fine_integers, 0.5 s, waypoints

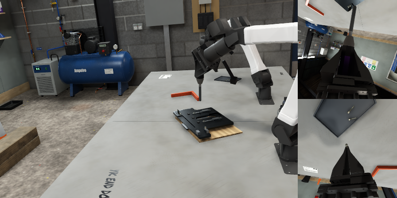R 309 -635 79, 11 0 -99, -50 87 -6, 2. L 363 72 239, 72 -48 -50, 50 86 -12, 30. Camera 276 1222 540, 25 -91 -32, -97 -23 -10
30927,-63458,7877,-7876,29323,-503,178,36346,7204,23912,4790,20699,-4376,2972

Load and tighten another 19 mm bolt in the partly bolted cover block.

32550,-52811,9877,52,29153,1765,0,35470,-2243,28912,3591,19344,-7156,2001
